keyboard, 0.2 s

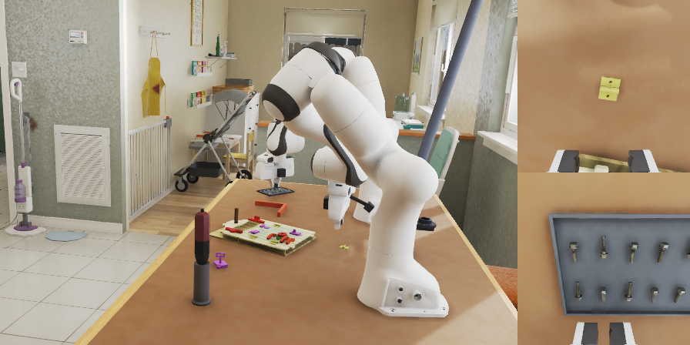R 95 544 2229, 0 100 0, 79 0 62, 9. L 284 510 1600, 0 100 0, -31 0 -95, 37. Camera 590, 1 22 98, 100 -4 0

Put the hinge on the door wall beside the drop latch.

L> d11 f2 s6 e6
